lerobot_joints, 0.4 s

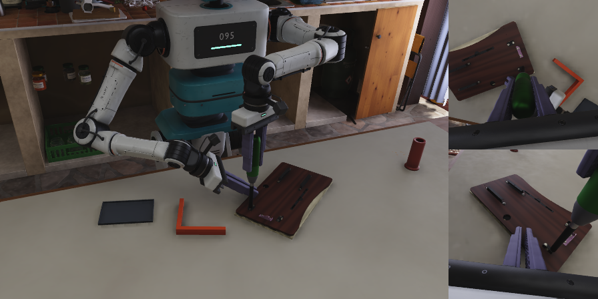R joints 13 38 -36 111 -106 52 -45, 413 -31 32, 21 79 -57, 97 -26 0, 8. L joints 94 -1 -91 72 -86 91 93, 465 -65 171, 0 0 -100, 34 -94 0, 32. Torso joints 337. Base. Camera 1269 -531 774, -77 37 -52, 42 91 2
{"right_j1.pos": 13.5, "right_j2.pos": 38.1, "right_j3.pos": -36.2, "right_j4.pos": 110.7, "right_j5.pos": -105.8, "right_j6.pos": 52.0, "right_j7.pos": -44.7, "right_grip.pos": 6, "left_j1.pos": 94.4, "left_j2.pos": -1.0, "left_j3.pos": -90.8, "left_j4.pos": 72.2, "left_j5.pos": -85.7, "left_j6.pos": 90.7, "left_j7.pos": 93.2, "left_grip.pos": 25, "t1.pos": 337.4, "forward.pos": 0.0, "left.pos": 0.0, "turn_left.pos": 0.0}

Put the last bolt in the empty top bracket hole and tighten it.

{"right_j1.pos": 13.5, "right_j2.pos": 38.1, "right_j3.pos": -36.4, "right_j4.pos": 110.5, "right_j5.pos": -106.1, "right_j6.pos": 52.2, "right_j7.pos": -44.7, "right_grip.pos": 7, "left_j1.pos": 94.2, "left_j2.pos": -0.9, "left_j3.pos": -90.9, "left_j4.pos": 72.3, "left_j5.pos": -85.8, "left_j6.pos": 90.5, "left_j7.pos": 93.2, "left_grip.pos": 0, "t1.pos": 337.3, "forward.pos": 0.0, "left.pos": 0.1, "turn_left.pos": 0.0}
